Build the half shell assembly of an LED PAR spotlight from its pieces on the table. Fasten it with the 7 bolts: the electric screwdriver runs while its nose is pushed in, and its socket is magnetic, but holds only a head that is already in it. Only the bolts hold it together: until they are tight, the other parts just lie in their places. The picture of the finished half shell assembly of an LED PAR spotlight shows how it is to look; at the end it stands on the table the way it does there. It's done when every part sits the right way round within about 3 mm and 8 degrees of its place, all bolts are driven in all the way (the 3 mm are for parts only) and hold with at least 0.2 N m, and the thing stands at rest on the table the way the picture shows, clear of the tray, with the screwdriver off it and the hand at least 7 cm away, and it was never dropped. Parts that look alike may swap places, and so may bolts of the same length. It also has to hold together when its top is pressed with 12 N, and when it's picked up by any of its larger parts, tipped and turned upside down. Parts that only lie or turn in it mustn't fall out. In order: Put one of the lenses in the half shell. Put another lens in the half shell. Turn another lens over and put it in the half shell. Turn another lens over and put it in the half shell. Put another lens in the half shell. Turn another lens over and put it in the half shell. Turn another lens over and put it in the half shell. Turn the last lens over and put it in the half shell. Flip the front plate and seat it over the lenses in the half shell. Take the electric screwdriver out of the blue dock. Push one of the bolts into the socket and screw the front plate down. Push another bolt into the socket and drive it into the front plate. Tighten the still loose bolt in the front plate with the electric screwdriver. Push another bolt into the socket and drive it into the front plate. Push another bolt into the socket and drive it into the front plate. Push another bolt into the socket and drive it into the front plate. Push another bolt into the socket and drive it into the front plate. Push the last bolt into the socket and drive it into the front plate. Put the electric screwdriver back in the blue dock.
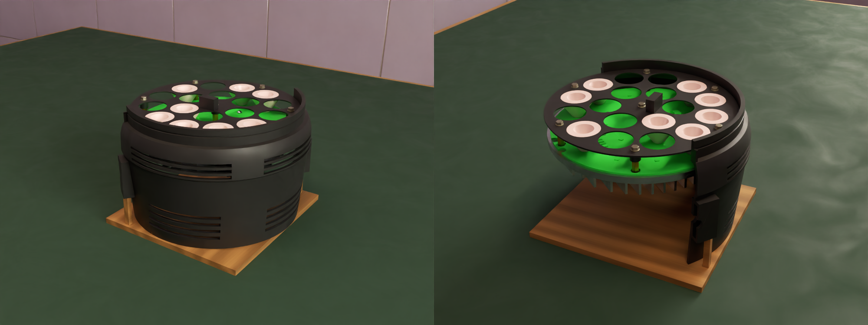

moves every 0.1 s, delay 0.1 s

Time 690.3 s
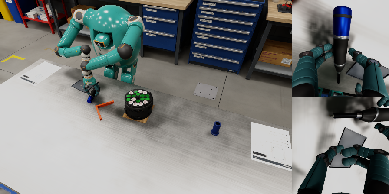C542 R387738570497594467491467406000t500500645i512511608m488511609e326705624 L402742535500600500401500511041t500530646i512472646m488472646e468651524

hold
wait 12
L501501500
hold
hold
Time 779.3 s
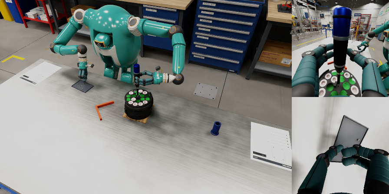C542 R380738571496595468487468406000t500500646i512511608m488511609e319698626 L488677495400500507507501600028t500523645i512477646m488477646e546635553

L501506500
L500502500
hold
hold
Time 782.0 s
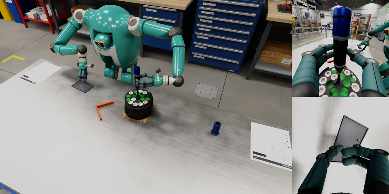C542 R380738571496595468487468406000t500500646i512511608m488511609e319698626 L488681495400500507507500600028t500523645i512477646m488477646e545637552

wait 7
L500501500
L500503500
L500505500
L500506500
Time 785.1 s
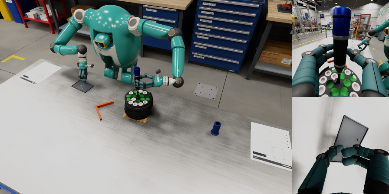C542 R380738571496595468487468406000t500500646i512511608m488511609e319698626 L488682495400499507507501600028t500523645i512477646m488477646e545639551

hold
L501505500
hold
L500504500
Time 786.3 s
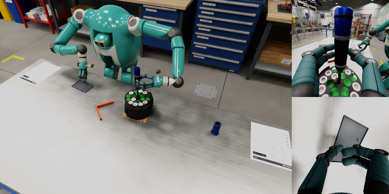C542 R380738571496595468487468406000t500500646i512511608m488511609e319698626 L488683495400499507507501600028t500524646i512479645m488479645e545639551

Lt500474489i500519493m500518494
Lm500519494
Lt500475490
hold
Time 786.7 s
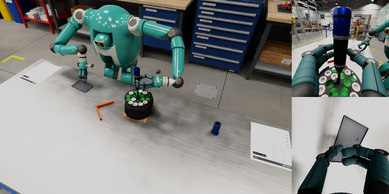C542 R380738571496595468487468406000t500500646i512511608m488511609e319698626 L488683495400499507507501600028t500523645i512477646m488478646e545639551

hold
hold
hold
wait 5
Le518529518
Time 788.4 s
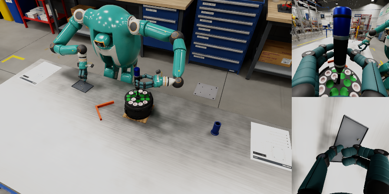C542 R380738571496595468487468406000t500500646i512511608m488511609e319698626 L488683495400499507507501600028t500523645i512477646m488477646e549646556

Lm500520493
hold
hold
hold
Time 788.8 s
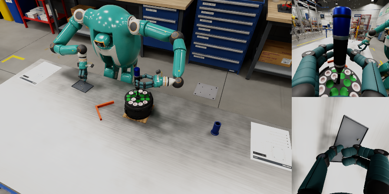C542 R380738571496595468487468406000t500500646i512511608m488511609e319698626 L488683495400499507507501600028t500522645i512477646m488477647e549646556

hold
hold
hold
hold
hold
hold
hold
hold
hold
Lm500521492
hold
hold
hold
hold
hold
hold
Li500520493
hold
hold
hold
hold
hold
hold
Lt500475490
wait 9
R500499500
R501493502500504500500 L501502500
R502486504500510500500 L501499500
R505488508500518500500e509502486 L500494500
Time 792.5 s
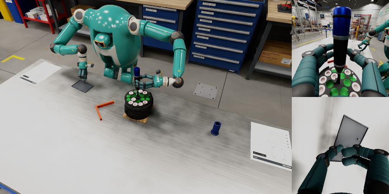C542 R380736572495595468483468407000t500500646i512511608m488511609e320699624 L488682495400499507507500600028t500523645i512477646m488477646e549646556

R506496512500523501500e510499482 L500488500
R505506511500521501500e507498486 L500483500
R503514508500515500500e504499493 L499481501
R501512505500508500500 L499487501
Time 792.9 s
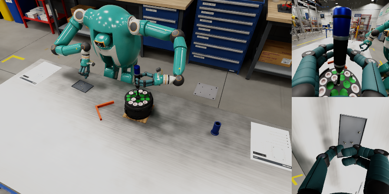C542 R382736576485595471457467416000t500500646i512511608m488511609e323698619 L488677495400499507507500600028t500523645i512477646m488477646e550641557

R500505502500503500500 L500491500
L500495500
L500498500
Lt500476490
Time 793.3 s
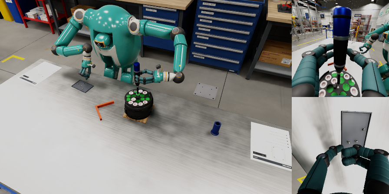C542 R382738577484594471453467418000t500500646i512511608m488511609e323699619 L488674495400499507507500600028t500523645i512477646m488477646e550640558

hold
hold
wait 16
R498501499e497494497
R494503495500499500500e490486495
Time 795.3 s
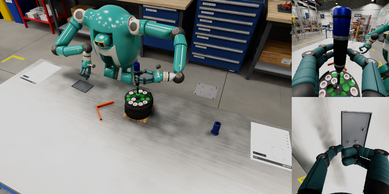C542 R382738577484595471453467418000t500500646i512511608m488511609e323698619 L488674495400499507507500600028t500523645i512477646m488477646e550640558

R489505491e487482497 L500499500
R486506489500498500500
R487507490
R491509494
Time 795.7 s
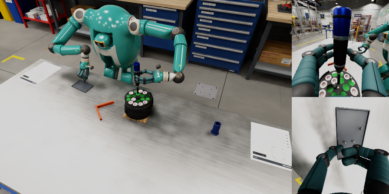C542 R377740573484594471455467417000t500500646i512511608m488511609e318693619 L488674495400499507507500600028t500523645i512477646m488477646e550640558

R496508496
R499505495
R500502494
R500500493
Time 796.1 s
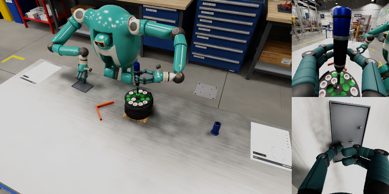C542 R376743570485595471455467417000t500500646i512511608m488511609e318693619 L488674495400499507507500600028t500523645i512477646m488477646e550640558

R501499494
R501498496
R500495499
R501492503 Li500520492
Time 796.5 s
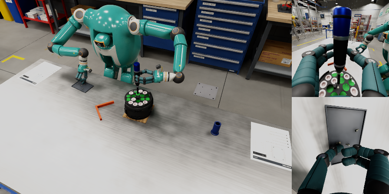C542 R376743568485595471455467417000t500500646i512511608m488511609e318692618 L488674495400499507507500600028t500523645i512477646m488477646e550640558

R504491509
R510493516
R514495519 Li500520493
R514496517
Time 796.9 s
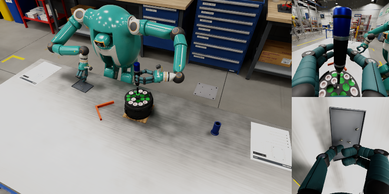C542 R379739573485594471455467417000t500500646i512511608m488511609e320694618 L488674495400499507507500600028t500523645i512477646m488477646e550640558

R510497512501500500500e505503496
R504499506
hold
hold
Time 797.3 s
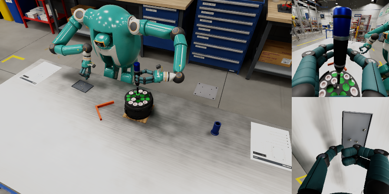C542 R382738577485595472455468416000t500500646i512511608m488511609e321695617 L488674495400499507507500600028t500523645i512477646m488477646e550640558

R500500500
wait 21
R499500500500497500500 L498498501498500499500
R498500500499493500500 L496495502495500499500
R498500501499493500500 L489493503488499498500m500521492
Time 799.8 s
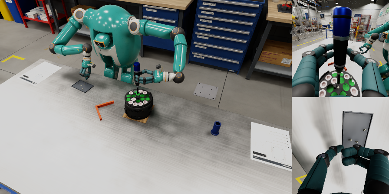C542 R382738577485595472457468416000t500500646i512511608m488511609e321695617 L488674495400500507507501600028t500523645i512477646m488477646e550640558

R499500501500497500500 L482492505480498497500
L474492507472498495500
L469493508467499494500
L466494509463500493500
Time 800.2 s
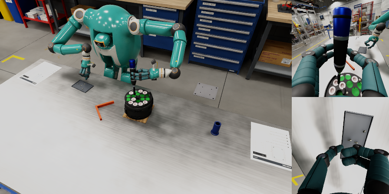C542 R382738577487595470462467414000t500500646i512511608m488511609e319693618 L479671498400508503506534594028t500523645i512477646m488478646e551632561

L465494510462500492500
L465493510462501491500
L465493510462503490500
L465493510463505490500
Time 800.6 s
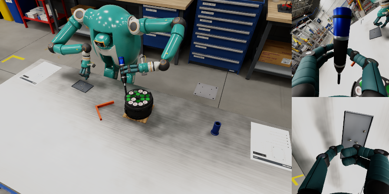C542 R382738577487595470462467414000t500500646i512511608m488511609e319693618 L464669501402521496514578561028t500523645i512478646m488478646e551625564

L466493510463506490500
L466494510463507489500
L466494510464507489500
L467495510466508489500
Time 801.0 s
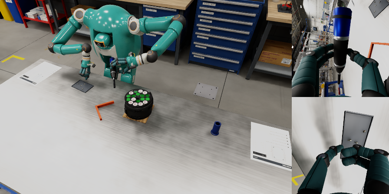C542 R382738577487595470462467414000t500500646i512511608m488511609e319693618 L451668505406532491530594517028t500523645i512478646m488478646e551624564

L469495509469509488500
L470494508471510488500
L471494508472510489500
L472497508472510489500
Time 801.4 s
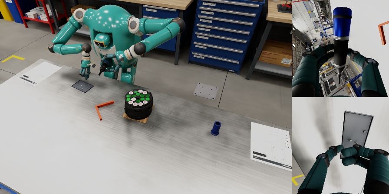C542 R382738577487595470462467414000t500500646i512511608m488511609e319693618 L437666508411543486545584469028t500523645i512478646m488478646e549628560

L473501508472511488500e485505480
Re500500499 L473504507471513487500
L473510506470514486500
R500498499 L473514506469516485500
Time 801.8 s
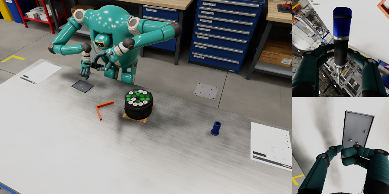C542 R382738577487595470462467414000t500500646i512511608m488511609e319693617 L423667512417552481548549427028t500523645i512478646m488478646e541632548

L473523507470517483500
L473521507470518483500
L473521508470519483500
L473522508472520482500
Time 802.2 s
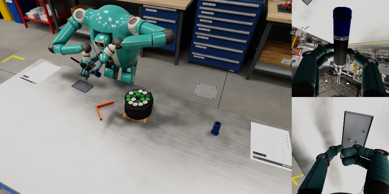C542 R382738577487595470462467414000t500500646i512511608m488511609e319693617 L412676515426563476531500405028t500523645i512478646m488478646e527639536

L473522507473521482500e460507478
L474522506474522481500
L474523507475522481500
L473523507477523481500
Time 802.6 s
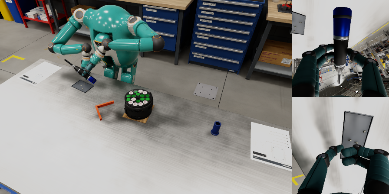C542 R382738577487595470462467414000t500500646i512511608m488511609e319693617 L400687517437572471495458409028t500523645i512478646m488478646e509642527

L473522508478524480500e452497488
L473521508479524479500
L474522509480525479500
L474522508481526479500
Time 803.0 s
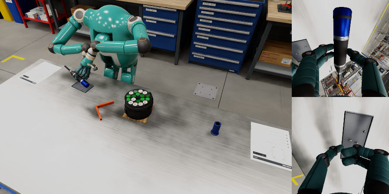C542 R382738577487595470462467414000t500500646i512511608m488511609e319694617 L390696520447578467456442432028t500523645i512478646m488478646e493641523

L474522508482526479500e449492502
L473522508483527478500
L473522508485528478500
L473523508486528477500
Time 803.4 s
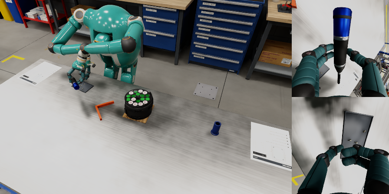C542 R382738577487595470462467414000t500500646i512511608m488511609e319693617 L377707523462585463415453478028t500523645i512478646m488478646e466639525

L474522508487528478500
L474522509489528478500
L478521509491525480500
L483519511493520484500
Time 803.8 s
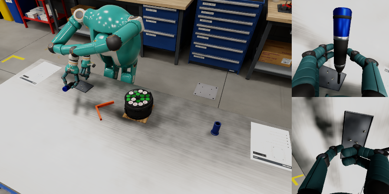C542 R382738577487595470462467414000t500500646i512511608m488511609e319693617 L366718527476589461404484523028t500523645i512478646m488478646e446640532

L492516512495514489500
L499513513498508494500
L503509511499503497500
L503506508
